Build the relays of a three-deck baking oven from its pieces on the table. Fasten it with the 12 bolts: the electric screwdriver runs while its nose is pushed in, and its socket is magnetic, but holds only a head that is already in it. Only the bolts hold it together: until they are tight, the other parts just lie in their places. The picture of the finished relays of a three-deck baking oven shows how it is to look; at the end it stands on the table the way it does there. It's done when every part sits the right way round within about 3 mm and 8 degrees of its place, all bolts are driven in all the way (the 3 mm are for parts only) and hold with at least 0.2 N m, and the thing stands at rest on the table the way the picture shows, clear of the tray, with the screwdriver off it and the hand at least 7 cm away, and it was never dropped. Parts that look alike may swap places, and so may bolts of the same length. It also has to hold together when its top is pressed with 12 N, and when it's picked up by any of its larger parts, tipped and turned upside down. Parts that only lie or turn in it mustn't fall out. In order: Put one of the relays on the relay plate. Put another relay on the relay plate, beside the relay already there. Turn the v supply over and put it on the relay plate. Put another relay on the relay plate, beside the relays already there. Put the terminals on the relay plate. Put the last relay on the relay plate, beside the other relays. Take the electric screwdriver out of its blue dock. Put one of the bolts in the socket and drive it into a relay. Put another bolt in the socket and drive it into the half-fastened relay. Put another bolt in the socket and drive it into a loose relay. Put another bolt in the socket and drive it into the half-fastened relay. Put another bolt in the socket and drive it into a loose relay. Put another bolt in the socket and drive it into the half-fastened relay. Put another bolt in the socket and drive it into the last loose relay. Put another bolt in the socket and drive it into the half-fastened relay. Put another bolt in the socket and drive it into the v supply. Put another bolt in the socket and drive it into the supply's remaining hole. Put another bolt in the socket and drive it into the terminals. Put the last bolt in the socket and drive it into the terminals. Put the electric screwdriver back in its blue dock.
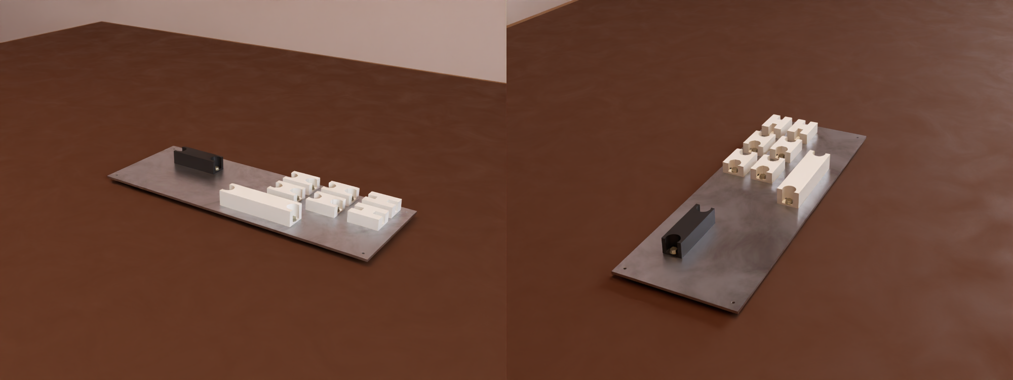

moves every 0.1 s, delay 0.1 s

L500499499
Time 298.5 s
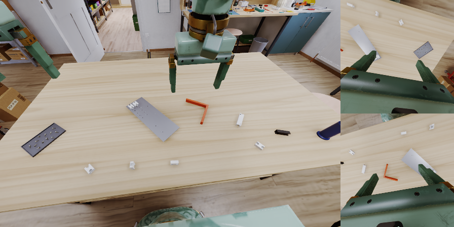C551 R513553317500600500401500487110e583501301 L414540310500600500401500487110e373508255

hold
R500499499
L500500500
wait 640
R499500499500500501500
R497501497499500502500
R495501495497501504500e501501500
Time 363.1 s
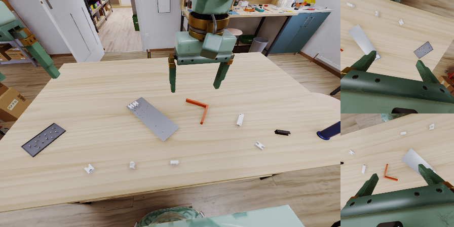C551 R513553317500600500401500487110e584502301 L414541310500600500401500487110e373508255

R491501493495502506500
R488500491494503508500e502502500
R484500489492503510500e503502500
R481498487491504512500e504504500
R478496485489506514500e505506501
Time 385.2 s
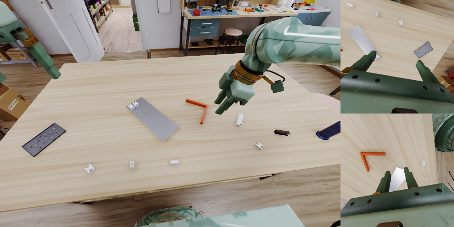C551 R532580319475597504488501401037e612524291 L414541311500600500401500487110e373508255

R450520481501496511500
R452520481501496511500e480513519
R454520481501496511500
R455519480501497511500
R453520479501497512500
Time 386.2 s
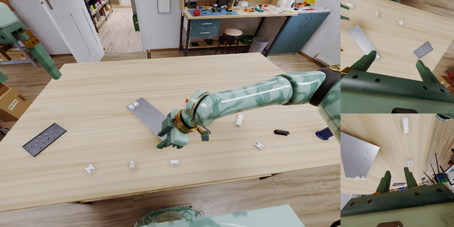C551 R484602300442582499502500400037e587546308 L414541311500600500401500487110e373508255

R453521480500497510500
R457520482500498507500e464534501
R460519483501499505500
R467515486500499504500
R476510490
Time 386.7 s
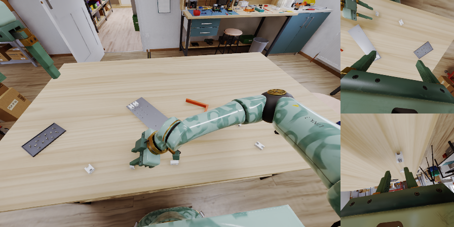C551 R458613287431572495507500400037e565566308 L414541310500600500401500487110e373508255

R485507494
R493504497
R498501499
hold
hold
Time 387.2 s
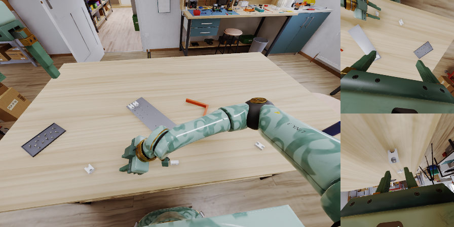C551 R452616285430571494508500400037e560568307 L414541310500600500401500487110e373508255

R500500500
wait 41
R501500500
R504501500
R510503499
R516506500
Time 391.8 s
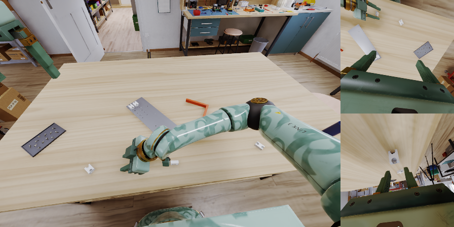C551 R454616285430571494508500400037e562569307 L414541310500600500401500487110e373508255

R517510500501500500500
R514513499
R509514499
R504512500
R501509500
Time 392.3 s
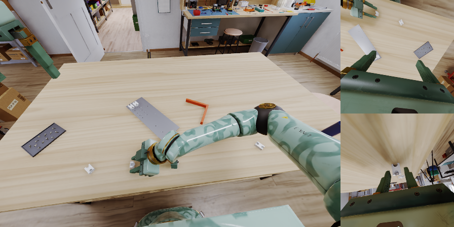C551 R460622285430571495508501400037e568572305 L414541310500600500401500487110e373508255

R500507500
hold
R500501500
R500500500500500500463
hold
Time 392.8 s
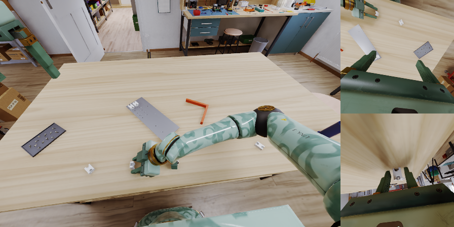C551 R460625286430571495508501400026e568573304 L414541310500600500401500487110e373508255

hold
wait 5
R500498500
R500492500
R500485500
R500480500
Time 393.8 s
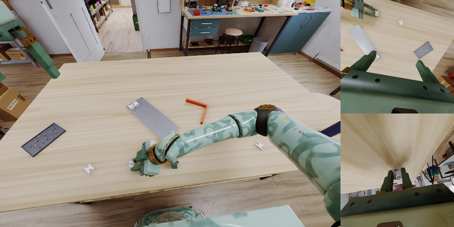C551 R460622286430571495508501400022e569572305 L414541310500600500401500487110e373508255

R500479500
R500483500
R500490500
R500495500
R500498499
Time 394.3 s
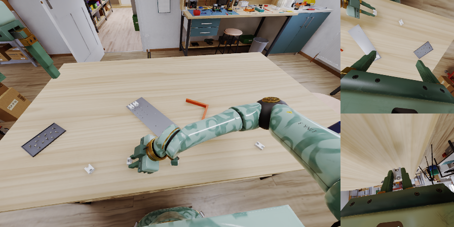C551 R460615286430571495508501400022e568567307 L414541310500600500401500487110e373508255

R500499499
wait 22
R501500501500500499500
R504501504500499497500
R509502510501497492500
R516503518502495486500
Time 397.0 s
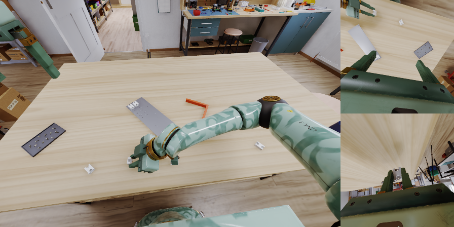C551 R461615287432573494509500400022e568563308 L414541310500600500401500487110e373508255

R525504526503492479500
R533504533504490473500
R539503540506489470500
R542503543507489469500
R544503544509489468500
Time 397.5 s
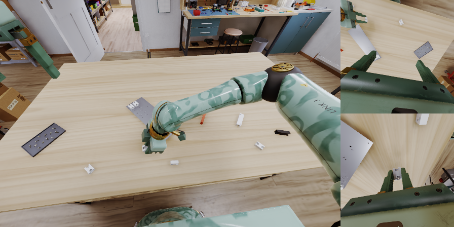C551 R477617304470595494525502403022e561540314 L414541310500600500401500487110e373508255

R543502545510488468500
R541499546512488469500
R540497547513488469500
R541495546515489470500
R541495545516489471500
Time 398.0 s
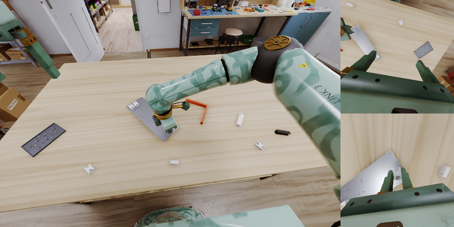C551 R499618329525596513545501411022e548530313 L414541310500600500401500487110e373508255

R539497545516489474500
R535500544514490478500e493515500
R531508539512492483500e504529502
R526515531509495488500e508532501
R519517522505497494500e509529500
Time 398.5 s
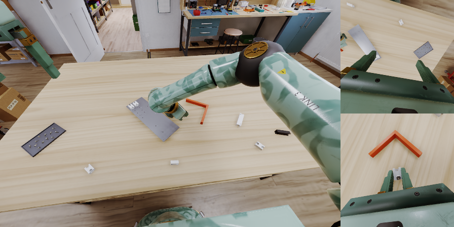C551 R517619351554574540559500420022e545539313 L414540310500600500401500487110e373508255

R512516514503498498500e509524499
R506512506
R502508502
R500504500500500500500
R499502500
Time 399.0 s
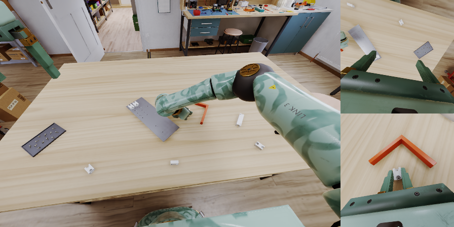C551 R521626357556570544561501421022e547546313 L414541310500600500401500487110e373508255

hold
hold
hold
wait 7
R500501500500500500515
hold
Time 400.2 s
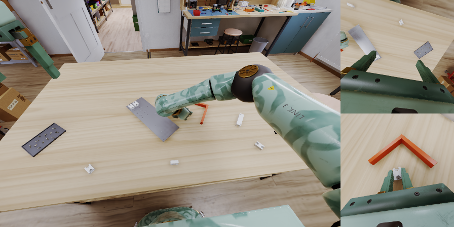C551 R521626357556570544561500421037e547546313 L414541310500600500401500487110e373508255

hold
R500499500
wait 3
R500498499
R500497499
R500493500
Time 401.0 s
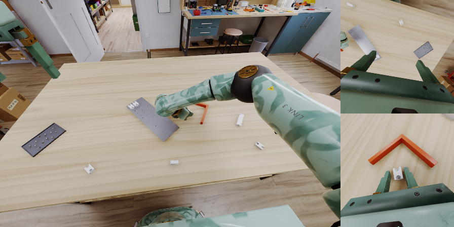C551 R521626357556570544561500421037e547546313 L414541310500600500401500487110e373508255

R500488500
R501482500
R501478499
R500481499
R499488499
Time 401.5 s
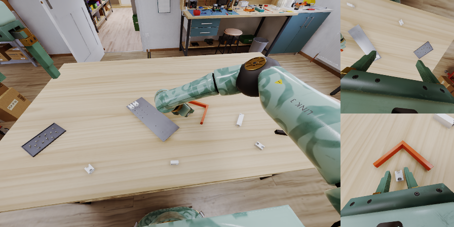C551 R521617357556570544561501421037e549540314 L414541310500600500401500487110e373508255

R500495499
hold
hold
hold
hold
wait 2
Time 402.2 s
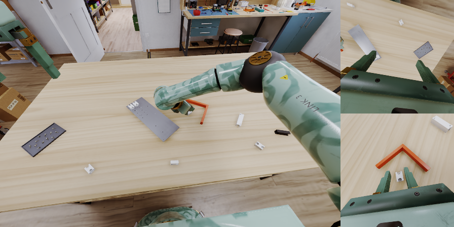C551 R521616357556570544561500421037e549539314 L414541310500600500401500487110e373508255

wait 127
R500499499500500501500
R500499499499500502500
R500500500497500504500
R500501500493500509500
R500501499488500516500
R500500499483500523500
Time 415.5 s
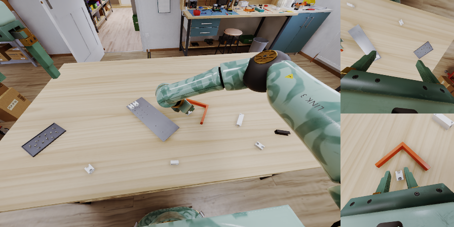C551 R521616357551576540561501421037e553538314 L414541310500600500401500487110e373508255

R499500499480500527500
R498501499480500528500
R498503499482500525500
R499504500487500518500
R499504500491500512500
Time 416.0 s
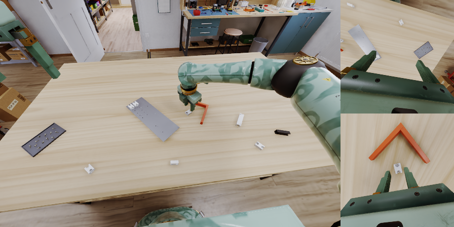C551 R520617356508599507561501420037e574544312 L414541310500600500401500487110e373508255

R499503499
R500502499499500502500
hold
hold
hold
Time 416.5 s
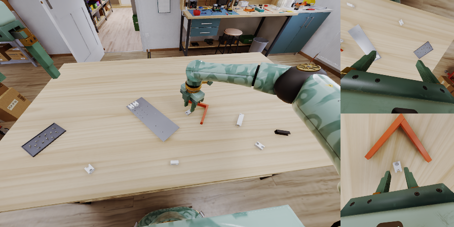C551 R520618356501600501561501421037e575545312 L414541310500600500401500487110e373508255

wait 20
R500501499
R499502499
R500506499
R501511499
R501515499
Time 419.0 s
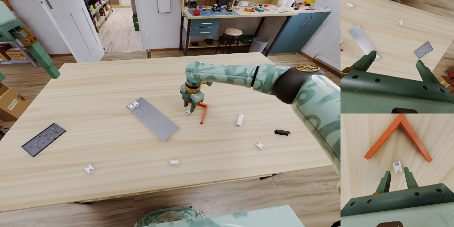C551 R520620356501600501561501420037e575547311 L414541310500600500401500487110e373508255

R501515499
R500512500
R500509500
R500505500
R500502499
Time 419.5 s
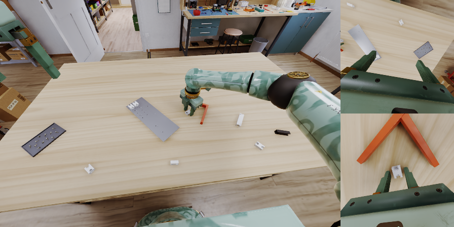C551 R521627356501600501561501421037e574551311 L414541310500600500401500487110e373508255

hold
hold
R500499500500500500463
hold
hold
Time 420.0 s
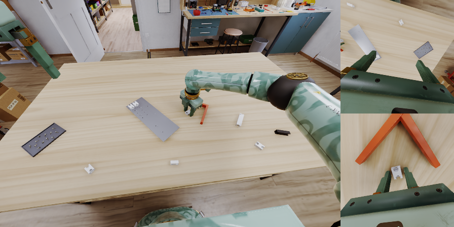C551 R521628356501600501561501421022e574551311 L414541310500600500401500487110e373508255

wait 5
R501498500
R501494500
R501489499
R500485499
R500483500
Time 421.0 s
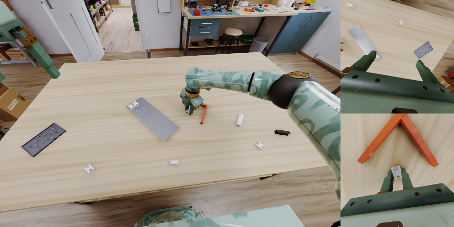C551 R521624356501600502561501421022e575549311 L414541310500600500401500487110e373508255

R500486500
R501491500
R501496500
hold
hold
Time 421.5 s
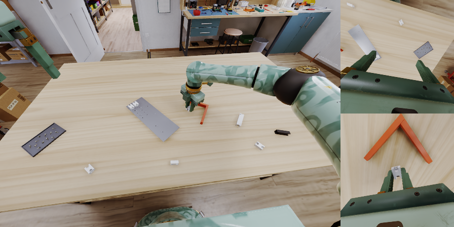C551 R521619356501600501561501421022e575546311 L414541310500600500401500487110e373508255

hold
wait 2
B501502500
B505507500
B510514500
B514519500
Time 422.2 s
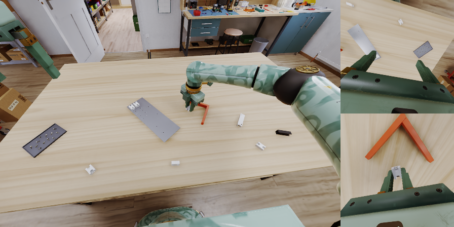C551 R521619356500600502561501421022e575547312 L414540310500600500401500487110e372508255

B515521500
B513519500
B509513500
hold
hold
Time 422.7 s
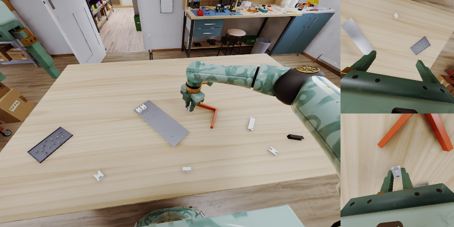C551 R521619356501600501561500421022e576546311 L414541310500600500401500487110e373508255

hold
hold
hold
hold
hold
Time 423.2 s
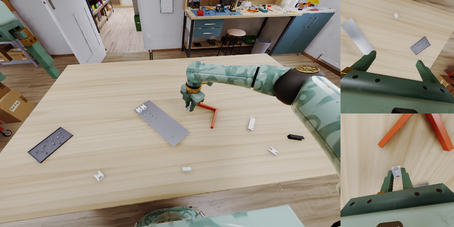C551 R521619356501600501561501421022e575547311 L414541310500600500401500487110e373508255

hold
hold
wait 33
R499499500500501500500
R498499500500502500500
R494498499500505500500
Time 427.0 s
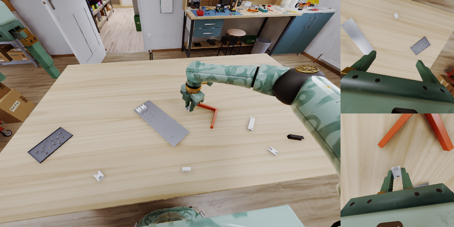C551 R520619356501600501560501420022e575546312 L414541310500600500401500487110e373508255

R488497497500510500500
R480496496500518500500
R473495496500526500500
R466494494500533500500
R460494491500538500500
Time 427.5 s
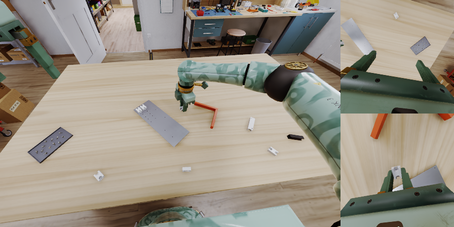C551 R511618355501600501531501405022e569545313 L414541310500600500401500487110e373508255

R458494491500541500500
R458494491500542500500
R460496492500540500500e463491499
R461499493501537500500
R464504494501531501500
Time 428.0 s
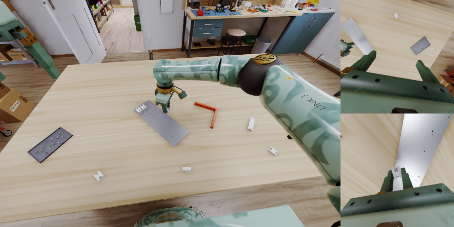C551 R487616350501600500453501412022e546540313 L414541310500600500401500487110e373508255

R469507494500524501500
R477509495500516501500
R484509497500508500500
R491506498501504500500
R496504499
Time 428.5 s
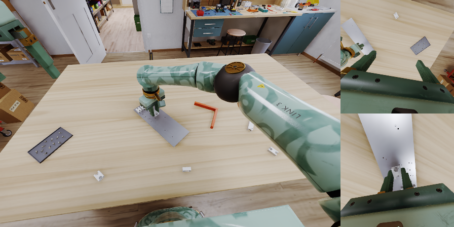C551 R475620348501600500431501428022e534544310 L414541310500600500401500487110e373508255

hold
hold
R500500499
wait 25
R500500499499500500500
R499502499
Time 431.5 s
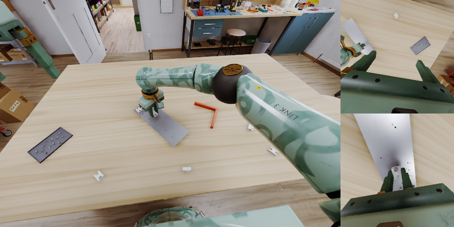C551 R475621348501600501431501428022e533545310 L414541310500600500401500487110e373508255

R498504498
R498506498500501500500
R499507499
R500507500
R500506500
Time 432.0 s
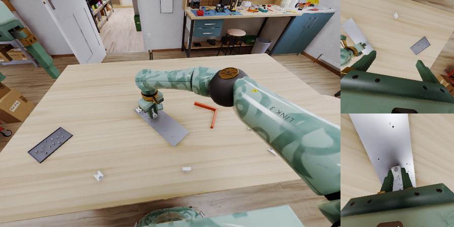C551 R474623348501600500430500429022e532547309 L414541310500600500401500487110e373508255

R500504500
R500503499
R500502499
hold
R500502499
hold
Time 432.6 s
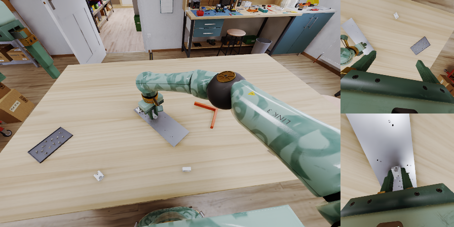C551 R474625348501600500430501429022e531548309 L414541310500600500401500487110e373508255

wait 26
R500501500
R500500500500500501515
R499500500500500501504
hold
hold
hold
hold
hold
R501499499
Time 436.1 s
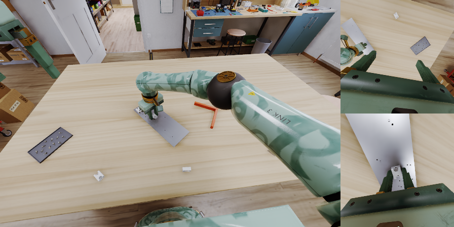C551 R474626348500600500430500429026e531548309 L414540310500600500401500487110e373508255

R501498499
R500495500
R499491500
R499484500
R500478500
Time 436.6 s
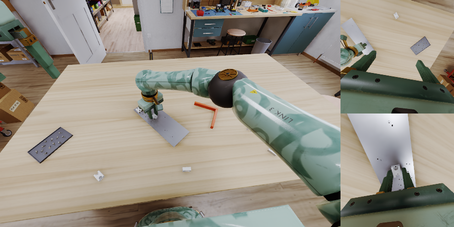C551 R474622348500600500430500429026e532546309 L414541310500600500401500487110e373508255

R501479499e503484503
R502486499
R501493499
hold
R500499499
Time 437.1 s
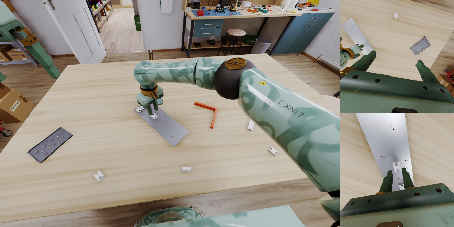C551 R474615348500600500430500429026e534541310 L414541310500600500401500487110e373508255

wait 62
L500500499500500500460
R501499500 L500500499500501500460
R504498499500499500500 L500502498500503500460
R511497498500498500500 L501509495500508500467
R520495497500497500500 L503516491500515500500
